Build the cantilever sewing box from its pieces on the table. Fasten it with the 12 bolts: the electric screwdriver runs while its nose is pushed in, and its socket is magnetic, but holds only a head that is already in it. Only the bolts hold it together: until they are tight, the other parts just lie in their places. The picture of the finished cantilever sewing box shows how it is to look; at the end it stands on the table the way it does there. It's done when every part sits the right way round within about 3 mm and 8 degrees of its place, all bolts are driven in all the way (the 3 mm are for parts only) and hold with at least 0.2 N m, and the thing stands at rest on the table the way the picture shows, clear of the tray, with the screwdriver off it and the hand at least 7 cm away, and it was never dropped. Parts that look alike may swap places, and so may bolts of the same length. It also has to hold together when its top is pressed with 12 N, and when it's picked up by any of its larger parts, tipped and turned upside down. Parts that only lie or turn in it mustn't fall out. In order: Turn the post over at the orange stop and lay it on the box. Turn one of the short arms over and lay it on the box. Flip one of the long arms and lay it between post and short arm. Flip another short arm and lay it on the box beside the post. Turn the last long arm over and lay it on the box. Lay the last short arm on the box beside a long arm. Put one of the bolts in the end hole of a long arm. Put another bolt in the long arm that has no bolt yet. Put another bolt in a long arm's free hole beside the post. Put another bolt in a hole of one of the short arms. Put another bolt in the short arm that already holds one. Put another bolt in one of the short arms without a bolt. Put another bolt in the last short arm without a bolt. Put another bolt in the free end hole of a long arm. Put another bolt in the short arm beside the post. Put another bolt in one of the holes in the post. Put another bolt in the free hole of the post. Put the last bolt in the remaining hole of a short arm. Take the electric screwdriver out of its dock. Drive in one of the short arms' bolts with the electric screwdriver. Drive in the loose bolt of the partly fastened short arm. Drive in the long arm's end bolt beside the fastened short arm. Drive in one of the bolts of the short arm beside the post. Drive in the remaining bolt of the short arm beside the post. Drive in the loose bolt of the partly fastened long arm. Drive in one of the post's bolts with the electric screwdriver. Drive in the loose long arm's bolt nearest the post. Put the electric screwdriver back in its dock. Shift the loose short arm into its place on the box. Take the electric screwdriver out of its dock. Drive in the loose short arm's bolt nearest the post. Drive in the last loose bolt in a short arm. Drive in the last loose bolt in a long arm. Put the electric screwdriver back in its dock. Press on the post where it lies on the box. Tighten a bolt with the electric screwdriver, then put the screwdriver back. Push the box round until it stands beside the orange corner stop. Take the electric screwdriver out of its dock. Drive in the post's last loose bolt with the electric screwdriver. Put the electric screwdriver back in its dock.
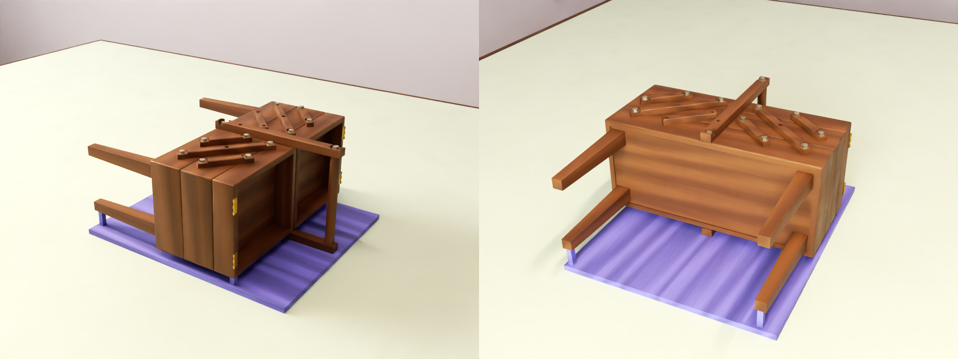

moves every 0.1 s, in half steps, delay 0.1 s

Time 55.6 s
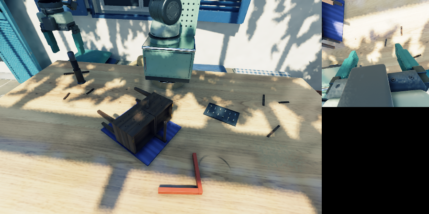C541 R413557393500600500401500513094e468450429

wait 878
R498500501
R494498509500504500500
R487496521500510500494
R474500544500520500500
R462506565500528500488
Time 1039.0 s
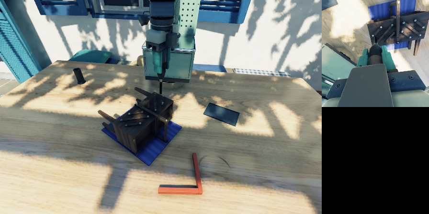C541 R503563372501600499440500420032e498443426

R520508501
R510510500
R503512501
R502512499
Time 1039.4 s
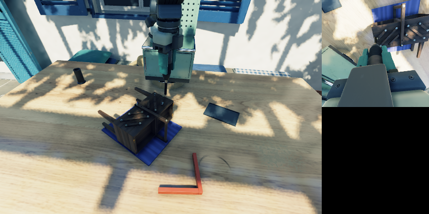C541 R507565372501600499440500420032e499443424

R500510500
R500506500
R497504499
R497502499
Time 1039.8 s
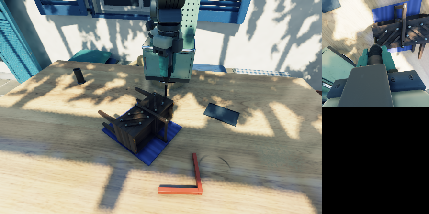C541 R507567372501600499440500420032e499444422

R497500499
R497498499
R496498501
hold
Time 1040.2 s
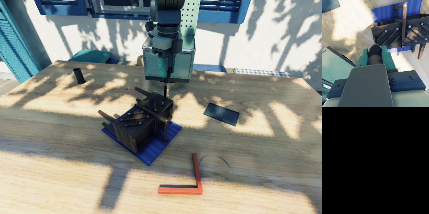C541 R507568372501600499440500420032e499444422

R497498499
R497498499
R496498501
hold
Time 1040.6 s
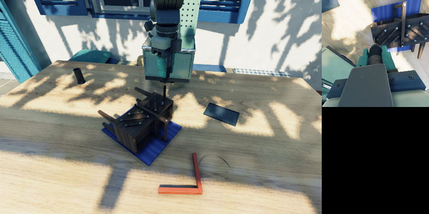C541 R506567372501600499440500420032e499444422

R497498499
R497498499
R496496501
hold
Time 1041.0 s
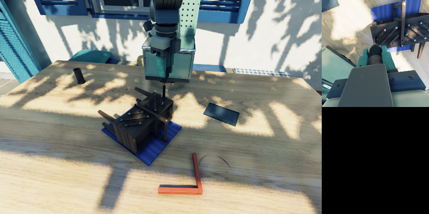C541 R505567372501600499440500420032e498444422

R497498499
hold
hold
hold
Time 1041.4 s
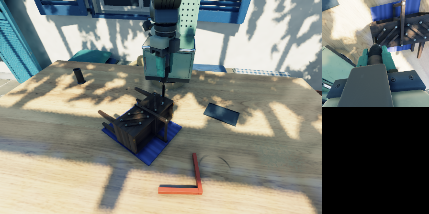C541 R505567372501600499440500420032e498444422

hold
hold
hold
hold
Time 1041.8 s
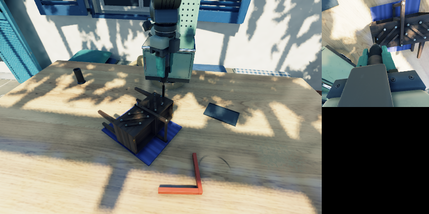C541 R505567372501600499440500420032e498444422

hold
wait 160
R501494502
R501488502
R503480501
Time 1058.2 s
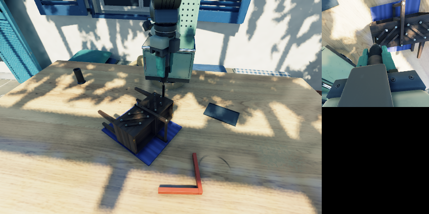C541 R505567372501600499440500420032e498444423

R495470503
R483460511500502500500
R464458522500506500500
R443462534500508500500
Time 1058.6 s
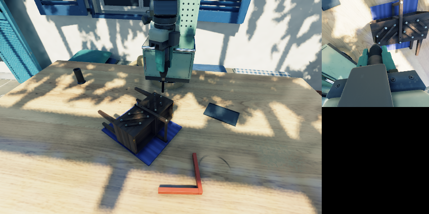C541 R504561374501600499440500420032e499442428

R427470545500510500500
R417480549500512500500
R410488553500514500500
R407492555501514502500
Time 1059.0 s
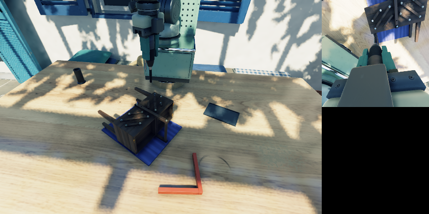C541 R490555382501600499434500424032e500439439

R410496556501514502500
R410498556501512502500
R410500556500512500500
R410502556500512500500
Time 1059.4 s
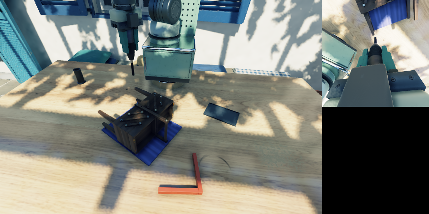C541 R471554393501600499427500431032e499438444

R408504557501514502500
R407504555501514502500
R407504555501512502500
R406506554501512502500
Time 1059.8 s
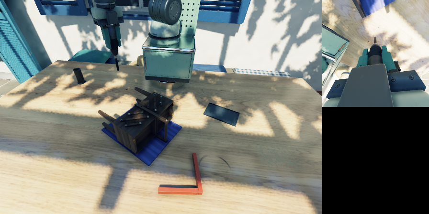C541 R452555405501600499421500438032e494439445

R409508554500514500500
R409508554500514500500
R409508554501512502500
R410510553501512502500
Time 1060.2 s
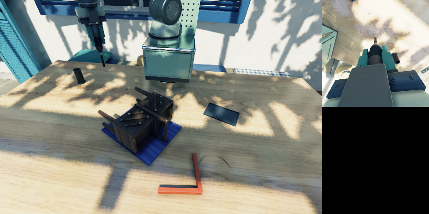C541 R433557416501600498416500446032e485441442

R410512553500514500500
R409512554500514500500
R410514553501512502500
R410516553501512502500
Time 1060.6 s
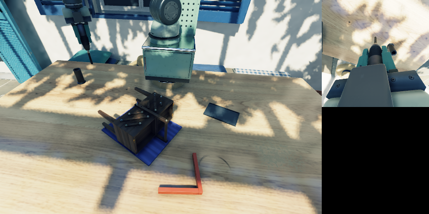C541 R414559427501600499411500454032e472445441

R410518553501512502500
R412520555500512500500
R420524549500512500500
R428530544498510501500
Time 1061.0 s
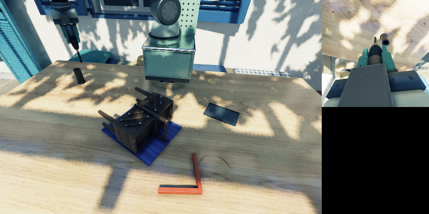C541 R395563438501600499408500462032e458452441

R446534531499508503500
R464538522501506502500
R481540511
R492542506
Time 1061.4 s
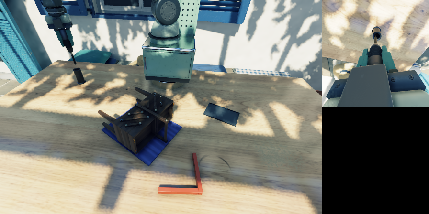C541 R383570446500600499405500468032e447460443

R497546502
R500548500
R500550500
R502554499
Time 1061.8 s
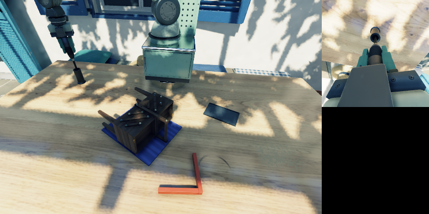C541 R382580446500600499405500468032e441465443

R502552499
R499544498
R498534501
R500522500
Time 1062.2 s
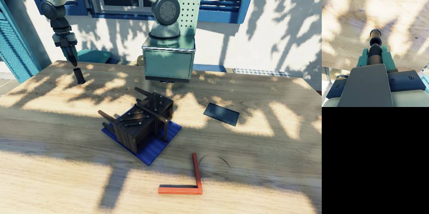C541 R382591446500600499405500468032e436471443

R500508500
hold
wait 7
R500500500
R500502500
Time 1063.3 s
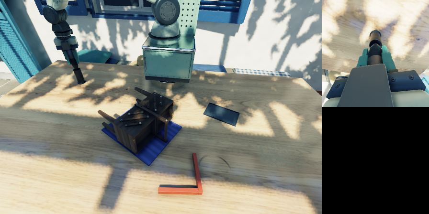C541 R382594446500600499405500468032e435472443

R500504500
R500506500
R500508500
R500508500
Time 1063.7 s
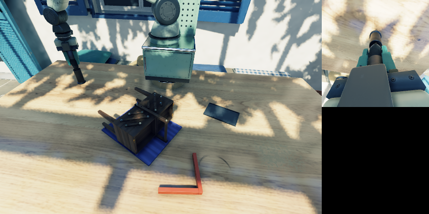C541 R382595446500600499405500468032e434473443

R499508498
R500508500
R500506500
hold
